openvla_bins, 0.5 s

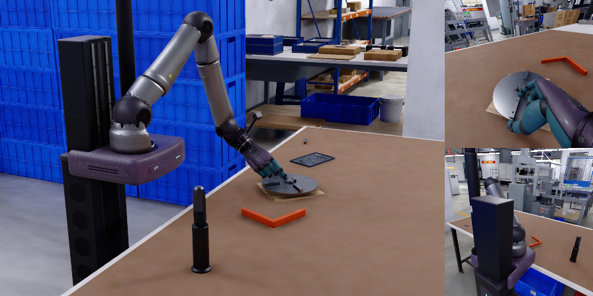R 192 85 1953, 64 65 40, 31 26 -92, 39, tips 14 10 124, 16 84 126, 6 45 64, -10 43 57, -21 41 52. Base. Camera 682, -1 -96 -29

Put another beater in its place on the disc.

125 110 125 128 128 128 110 129 128 128 128 127 128 128 127 134 128 127 134 128 127 132 128 128 128
